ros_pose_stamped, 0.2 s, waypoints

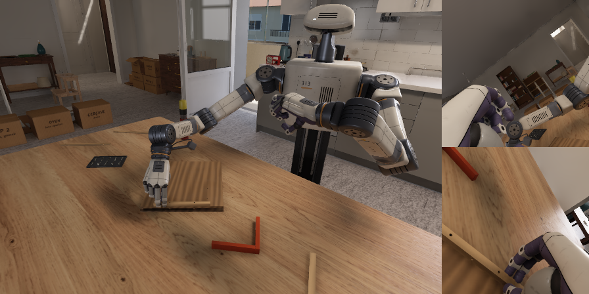R 681 -374 36, 8 -4 -100, 88 48 5, 7, tips 16 37 123, 23 59 125, 6 58 125, -10 43 56, -21 42 51. L 530 -63 320, -23 -67 -71, 18 68 -71, 20, tips 17 -22 106, 17 -71 108, 6 -43 74, -10 -40 66, -21 -39 60. Base. Camera 1224 88 564, -82 -38 -43, -43 90 1
right_pose: {position: {x: 0.6813, y: -0.3743, z: 0.0359}, orientation: {x: 0.511, y: 0.859, z: 0.005, w: 0.044}}
right_gripper: {position: 0.0068}
right_thumb: {thumb_x: 0.0157, thumb_y: 0.0368, thumb_z: 0.1232}
right_index: {index_x: 0.0235, index_y: 0.0590, index_z: 0.1248}
right_middle: {middle_x: 0.0063, middle_y: 0.0583, middle_z: 0.1246}
right_ring: {ring_x: -0.0099, ring_y: 0.0432, ring_z: 0.0561}
right_little: {little_x: -0.0215, little_y: 0.0415, little_z: 0.0511}
left_pose: {position: {x: 0.5303, y: -0.0634, z: 0.3202}, orientation: {x: -0.129, y: -0.915, z: 0.375, w: 0.074}}
left_gripper: {position: 0.0201}
left_thumb: {thumb_x: 0.0171, thumb_y: -0.0224, thumb_z: 0.1058}
left_index: {index_x: 0.0170, index_y: -0.0714, index_z: 0.1079}
left_middle: {middle_x: 0.0061, middle_y: -0.0435, middle_z: 0.0743}
left_ring: {ring_x: -0.0098, ring_y: -0.0402, ring_z: 0.0660}
left_little: {little_x: -0.0209, little_y: -0.0387, little_z: 0.0598}
base: {forward: 0.0000, left: 0.0000, turn_left: 0.000}

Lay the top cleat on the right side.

right_pose: {position: {x: 0.6813, y: -0.3743, z: 0.0350}, orientation: {x: 0.511, y: 0.859, z: 0.005, w: 0.044}}
right_gripper: {position: 0.0000}
right_thumb: {thumb_x: 0.0157, thumb_y: 0.0452, thumb_z: 0.1203}
right_index: {index_x: 0.0222, index_y: 0.0541, index_z: 0.1229}
right_middle: {middle_x: 0.0059, middle_y: 0.0528, middle_z: 0.1217}
right_ring: {ring_x: -0.0100, ring_y: 0.0435, ring_z: 0.0559}
right_little: {little_x: -0.0211, little_y: 0.0415, little_z: 0.0512}
left_pose: {position: {x: 0.5304, y: -0.0634, z: 0.3202}, orientation: {x: -0.129, y: -0.915, z: 0.375, w: 0.074}}
left_thumb: {thumb_x: 0.0170, thumb_y: -0.0215, thumb_z: 0.1060}
left_index: {index_x: 0.0170, index_y: -0.0714, index_z: 0.1080}
left_middle: {middle_x: 0.0061, middle_y: -0.0433, middle_z: 0.0741}
left_ring: {ring_x: -0.0099, ring_y: -0.0406, ring_z: 0.0658}
left_little: {little_x: -0.0212, little_y: -0.0391, little_z: 0.0594}
base: {forward: -0.0001, left: -0.0001, turn_left: 0.000}
